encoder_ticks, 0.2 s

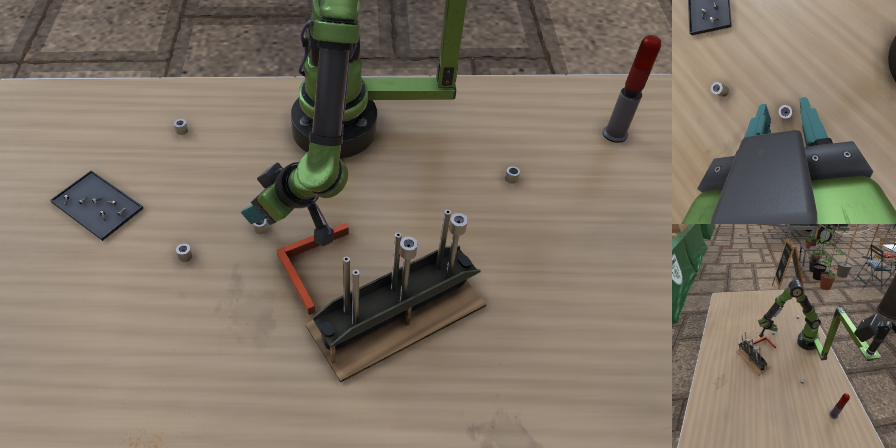R joints -12 26 -15 123 -50 70 126, 259 -120 68, -38 -52 -77, -80 59 0, 44. Camera 1025 34 956, -63 -2 -78, -1 100 -2
1916,2344,1881,3448,1482,2849,3483,44

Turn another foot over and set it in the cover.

1919,2351,1880,3451,1485,2834,3490,44
